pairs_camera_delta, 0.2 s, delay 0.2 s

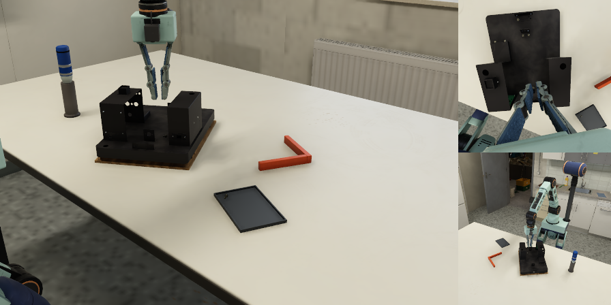R -168 -150 1176, 1 90 43, 100 -1 0, 12. Base. Camera 514, 0 -91 -42

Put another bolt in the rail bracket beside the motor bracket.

position x=-1 y=+33 z=+19 rotation rx=-0.6 ry=-4.0 rz=-1.8 | base forward=+0 left=+0 turn_left=+0.0
